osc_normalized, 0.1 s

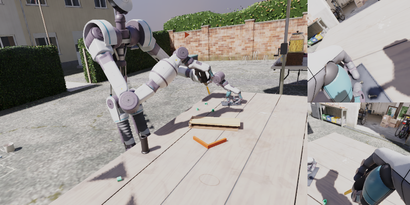R 558 186 1039, -3 38 -93, 98 18 5, 25, tips 22 35 153, 33 79 153, 8 82 153. L 639 556 761, 6 -4 -100, -96 -26 -5, 2, tips 24 -42 133, 27 -74 135, 9 -55 93. Base. Camera 1133 -1066 1352, -61 73 -31, 78 61 -11

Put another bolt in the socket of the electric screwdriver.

[0.000, 0.000, 0.000, 0.000, 0.000, 0.000, 0.83, 0.000, 0.000, 0.000, 0.000, 0.000, 0.000, 0.000, 0.000, 0.000, 0.000, 0.000, 0.000, 0.000, 0.000, 0.000, 1.00, 0.000, 0.000, 0.000, 0.000, 0.000, 0.000, 0.000, 0.000, 0.000, 0.000, 0.000, 0.000]
